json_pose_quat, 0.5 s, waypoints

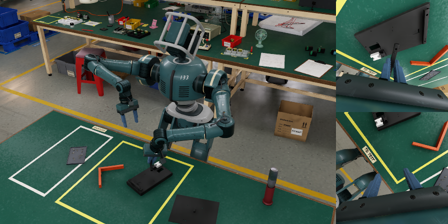R 346 -145 197, 7 19 -98, 92 -39 -1, 60. L 473 58 106, -13 -35 -93, 64 -74 19, 10. Base. Camera 1550 766 1202, -74 -42 -53, -49 87 -1
{"right": {"position": [0.346, -0.145, 0.197], "rotation": [0.059, -0.829, -0.550, -0.082], "gripper": 0.060}, "left": {"position": [0.473, 0.058, 0.106], "rotation": [0.147, 0.925, 0.328, -0.121], "gripper": 0.010}, "base": [0.000, 0.000, 0.000]}

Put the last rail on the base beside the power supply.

{"right": {"position": [0.323, -0.238, 0.176], "rotation": [0.008, -0.842, -0.540, -0.009]}, "left": {"position": [0.507, 0.059, 0.075], "rotation": [0.023, 0.837, 0.545, -0.026], "gripper": 0.000}}
